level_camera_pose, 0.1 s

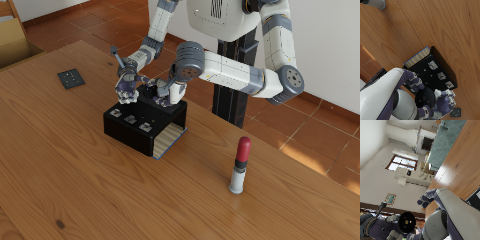R -138 593 826, 69 -34 -63, -58 24 -77, 67, tips 15 6 124, 24 87 125, 6 88 125, -10 40 66, -22 39 59. L -81 565 775, -72 35 59, -42 -91 3, 37, tips 15 -23 124, 24 -73 125, 6 -76 125, -10 -43 56, -22 -42 51. Base. Camera 1611, 0 66 75, 100 0 0
R466648456569466437442524423067t500500500i500500500m500500500r500500500l500500500 L480641444428535559458409503037t500500500i500500500m500500500r500500500l500500500 B500500500

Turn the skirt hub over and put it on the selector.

R466648457569466437442524423067i500501500m500501500 L479641444428535559458409503022t500494499i500501500m500504499r500501500l501501501
